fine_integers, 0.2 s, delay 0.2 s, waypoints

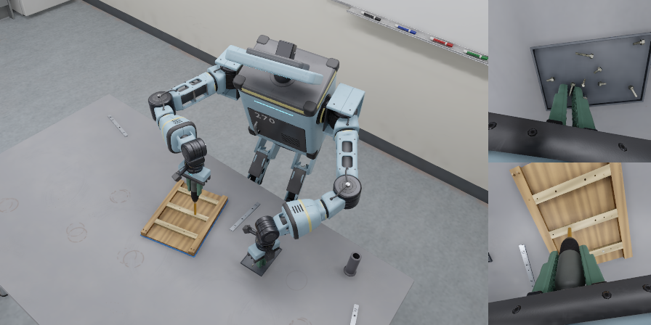R 533 -125 931, 0 0 -100, 0 -100 0, 31. L 591 206 775, 0 0 -100, -90 43 0, 9. Base. Camera 1486 517 2212, -65 -30 -70, -48 87 7
53332,-12474,93143,-31389,11,61,3060,59055,20643,77505,16778,-26503,39,900,0,0,0

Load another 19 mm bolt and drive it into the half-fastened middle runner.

53336,-12469,92868,-31332,-187,82,0,59067,20644,77424,16777,-26472,75,0,-1,-13,2
